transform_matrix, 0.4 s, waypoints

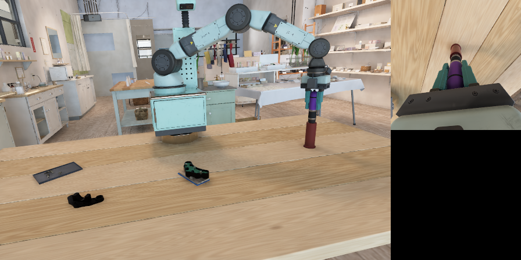R 320 519 177, 0 1 -100, 82 57 0, 30. Camera 1149 -133 392, -94 18 -29, 20 98 -6
matrix: -0.569 0.822 -0.002 0.320 0.822 0.569 0.008 0.519 0.008 0.003 -1.000 0.177; gripper: 0.030

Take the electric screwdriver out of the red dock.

matrix: -0.569 0.822 0.006 0.320 0.822 0.569 0.012 0.519 0.006 0.012 -1.000 0.205; gripper: 0.020
